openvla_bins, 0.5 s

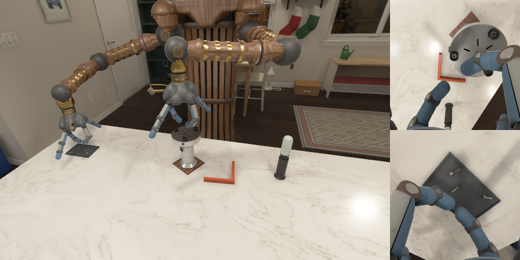R -605 68 1106, 5 85 53, -95 -12 28, 8, tips 0 -14 163, 146 0 158, 0 14 162, -146 0 157. L -46 -24 827, 5 85 53, -68 -36 64, 31, tips 0 25 163, 146 0 157, 0 -25 163, -142 0 161. Base. Camera 1434, -5 -85 -53

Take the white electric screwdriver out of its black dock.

128 128 128 128 128 128 11 128 128 128 128 128 128 128 128 128 128 128 128 128 128 128 128 128 128 181 128 177 144 104 128 143 128 73 143 151 128 143 128 128 128
